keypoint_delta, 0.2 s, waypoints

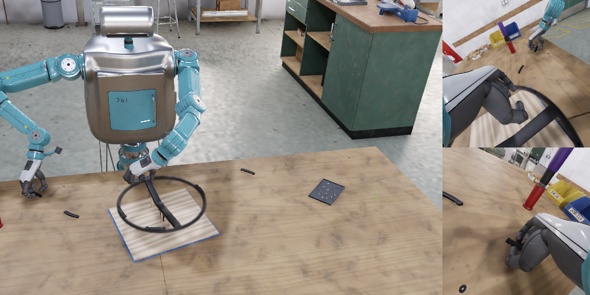R -644 1093 1386, 23 97 -13, -48 0 -88, 11, tips 18 29 106, 17 65 107, 7 44 74. L -243 965 1321, -13 96 26, 91 1 41, 17, tips 17 -25 106, 17 -69 108, 7 -43 74. Base. Camera 1093, 3 52 85, 100 -5 0

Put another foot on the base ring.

R500501500499499496503499504t500500500i500500500m500500500 L500500500504501502496500498t500500500i500500500m500500500
